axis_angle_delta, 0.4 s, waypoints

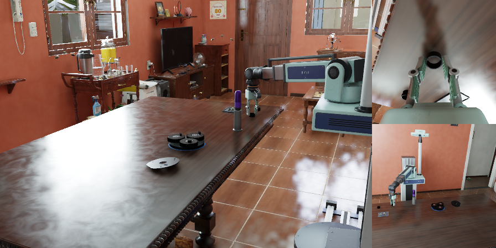R 545 -298 31, 0 -1 -100, 78 63 -1, 33. Base. Camera -27 1755 578, 42 -86 -28, -90 -43 -2

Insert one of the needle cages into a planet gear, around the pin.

position: 2.0 2.5 7.6; gripper: 2.4
base: 0.0 0.0 0.0
